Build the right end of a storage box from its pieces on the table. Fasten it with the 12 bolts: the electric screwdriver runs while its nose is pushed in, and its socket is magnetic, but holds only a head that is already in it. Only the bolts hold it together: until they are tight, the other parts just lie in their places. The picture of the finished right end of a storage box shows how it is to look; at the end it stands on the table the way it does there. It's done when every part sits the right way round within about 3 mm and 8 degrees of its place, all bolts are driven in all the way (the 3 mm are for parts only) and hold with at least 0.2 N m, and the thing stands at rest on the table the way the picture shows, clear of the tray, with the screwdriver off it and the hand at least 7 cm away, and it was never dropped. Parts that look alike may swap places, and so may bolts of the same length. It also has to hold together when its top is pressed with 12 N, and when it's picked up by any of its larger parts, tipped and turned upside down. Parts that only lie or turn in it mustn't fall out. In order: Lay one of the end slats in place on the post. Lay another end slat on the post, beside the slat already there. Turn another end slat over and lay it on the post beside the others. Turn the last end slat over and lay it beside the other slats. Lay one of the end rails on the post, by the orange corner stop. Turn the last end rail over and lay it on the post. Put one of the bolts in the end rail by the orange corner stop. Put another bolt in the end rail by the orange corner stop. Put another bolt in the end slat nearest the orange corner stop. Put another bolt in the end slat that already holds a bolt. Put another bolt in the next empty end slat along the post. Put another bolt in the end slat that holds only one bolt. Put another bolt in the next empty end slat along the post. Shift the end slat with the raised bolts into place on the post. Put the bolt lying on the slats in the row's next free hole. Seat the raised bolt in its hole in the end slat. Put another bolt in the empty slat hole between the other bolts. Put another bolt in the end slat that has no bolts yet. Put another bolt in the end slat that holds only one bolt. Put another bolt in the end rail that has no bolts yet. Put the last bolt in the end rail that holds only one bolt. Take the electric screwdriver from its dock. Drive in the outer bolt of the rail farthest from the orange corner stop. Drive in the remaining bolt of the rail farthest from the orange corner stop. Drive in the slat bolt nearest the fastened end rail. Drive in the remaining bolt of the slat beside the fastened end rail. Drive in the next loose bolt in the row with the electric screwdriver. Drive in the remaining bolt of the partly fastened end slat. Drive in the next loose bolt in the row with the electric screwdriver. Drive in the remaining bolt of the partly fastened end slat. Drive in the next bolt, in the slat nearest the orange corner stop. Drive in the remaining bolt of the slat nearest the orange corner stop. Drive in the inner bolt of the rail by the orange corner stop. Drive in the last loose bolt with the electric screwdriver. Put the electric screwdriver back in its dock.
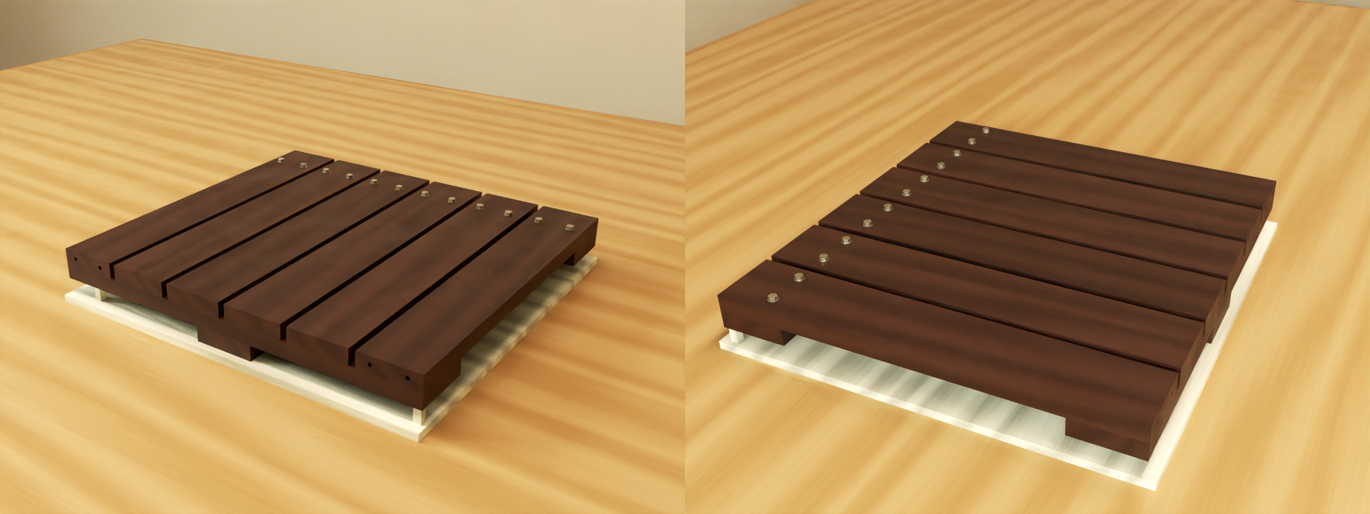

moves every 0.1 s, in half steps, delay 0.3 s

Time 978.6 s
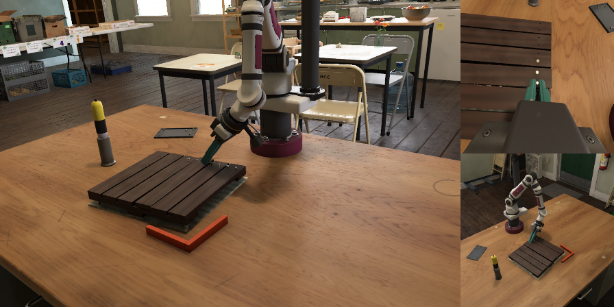C523 R475614516446578531549500587006

hold
hold
hold
hold
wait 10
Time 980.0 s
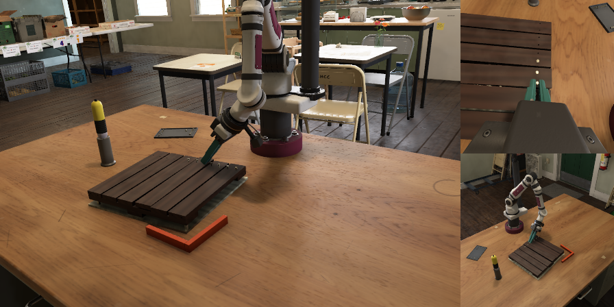C523 R475614516446578531549500587006

hold
hold
hold
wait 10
R498498499
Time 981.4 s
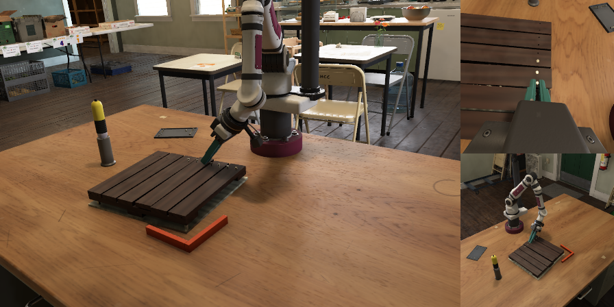C523 R475614516446578531549500587006

R499498497
hold
R501502498
R500504500
